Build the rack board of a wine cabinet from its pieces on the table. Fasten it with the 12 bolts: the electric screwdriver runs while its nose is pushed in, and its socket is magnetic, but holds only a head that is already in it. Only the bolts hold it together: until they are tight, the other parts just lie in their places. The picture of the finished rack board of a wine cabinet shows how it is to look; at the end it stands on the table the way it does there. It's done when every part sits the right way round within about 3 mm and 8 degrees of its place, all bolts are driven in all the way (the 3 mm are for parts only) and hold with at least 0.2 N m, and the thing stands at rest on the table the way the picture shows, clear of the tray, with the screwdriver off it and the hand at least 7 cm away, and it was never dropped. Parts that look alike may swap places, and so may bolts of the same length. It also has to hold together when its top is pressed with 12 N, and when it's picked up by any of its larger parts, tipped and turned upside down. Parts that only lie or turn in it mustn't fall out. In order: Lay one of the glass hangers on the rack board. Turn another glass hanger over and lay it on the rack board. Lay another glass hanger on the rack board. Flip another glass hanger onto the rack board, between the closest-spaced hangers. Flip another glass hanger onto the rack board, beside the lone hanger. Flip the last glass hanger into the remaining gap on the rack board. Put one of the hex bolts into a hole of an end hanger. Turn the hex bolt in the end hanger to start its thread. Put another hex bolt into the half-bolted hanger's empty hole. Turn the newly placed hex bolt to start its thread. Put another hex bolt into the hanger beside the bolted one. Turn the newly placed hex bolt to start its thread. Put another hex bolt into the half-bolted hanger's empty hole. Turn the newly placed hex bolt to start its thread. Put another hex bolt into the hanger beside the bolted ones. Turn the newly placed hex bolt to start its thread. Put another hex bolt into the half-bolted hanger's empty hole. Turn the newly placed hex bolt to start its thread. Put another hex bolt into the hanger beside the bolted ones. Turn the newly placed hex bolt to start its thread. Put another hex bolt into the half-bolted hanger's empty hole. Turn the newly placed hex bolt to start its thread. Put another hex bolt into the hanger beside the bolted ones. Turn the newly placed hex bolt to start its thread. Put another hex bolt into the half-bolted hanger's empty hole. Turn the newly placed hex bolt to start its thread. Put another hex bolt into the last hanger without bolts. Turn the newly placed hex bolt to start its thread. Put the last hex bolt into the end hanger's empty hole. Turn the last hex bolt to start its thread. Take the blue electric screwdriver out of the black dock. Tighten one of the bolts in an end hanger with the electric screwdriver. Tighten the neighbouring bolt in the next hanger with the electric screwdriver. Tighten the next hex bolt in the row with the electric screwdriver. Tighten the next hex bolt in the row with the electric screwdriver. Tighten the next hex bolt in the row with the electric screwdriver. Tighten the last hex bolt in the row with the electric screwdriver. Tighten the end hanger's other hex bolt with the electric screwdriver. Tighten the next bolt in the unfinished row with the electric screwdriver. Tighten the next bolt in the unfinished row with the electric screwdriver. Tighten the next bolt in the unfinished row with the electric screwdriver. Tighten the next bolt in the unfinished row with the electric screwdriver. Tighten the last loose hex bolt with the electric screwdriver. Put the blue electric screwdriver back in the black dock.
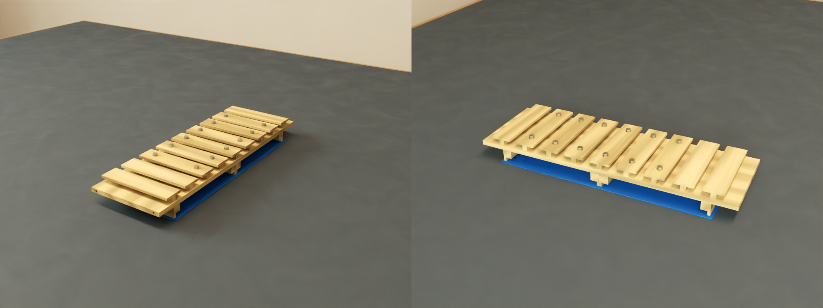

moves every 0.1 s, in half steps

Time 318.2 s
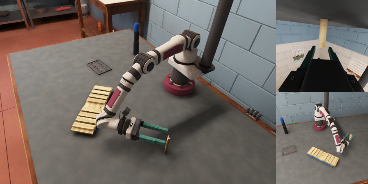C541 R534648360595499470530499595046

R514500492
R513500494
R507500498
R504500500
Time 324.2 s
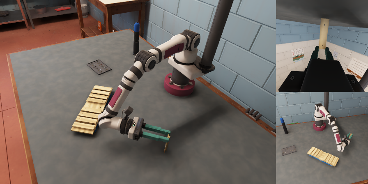C541 R536645360596500470530499596022

R463470529506498524500
R444478545508496535500
R428484558512496547500
R418490569515496555500
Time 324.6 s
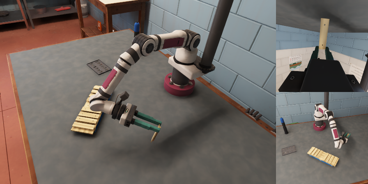C541 R525641368593524472529501596022

R411496575516494560500
R409500576517494562500
R406502577517494562500
R405504579517496562500
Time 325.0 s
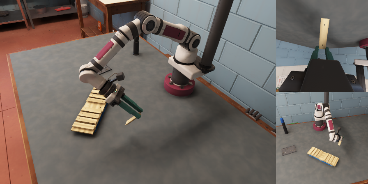C541 R507640383575562478526502597022

R405502579517496562500
R406502577516496564500
R405508575518494565500
R405518575519496563500
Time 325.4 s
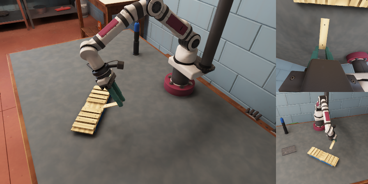C541 R487641399542590488523503597022

R413532570516496558500
R423544560514496553500
R441556548510498540500
R459566535508498529500
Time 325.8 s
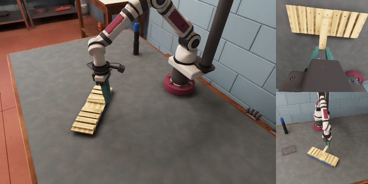C541 R472650411509600497520501598022

R476562519504498517500
R489550506
R496536500500500504500
R498526499
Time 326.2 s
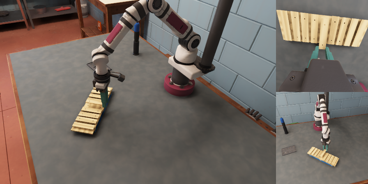C541 R469660414502600499519501598022

R500514500
hold
R500500500
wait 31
R500502500
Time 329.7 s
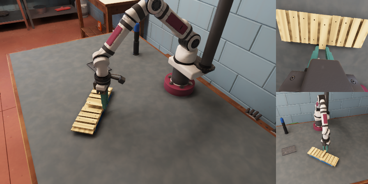C541 R469662414501600499519501598022

R500508500
R500512500501502498500
R500514500
R499510502500500500500
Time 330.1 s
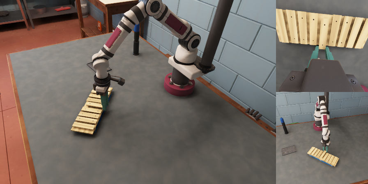C541 R469665414502600499520501598022

R499506502
R500504500
hold
R498502499
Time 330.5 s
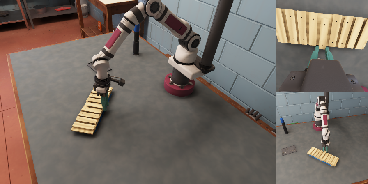C541 R469665414502600499519501598022

hold
R500500500500500500514
R500500500500500500507
R500500500
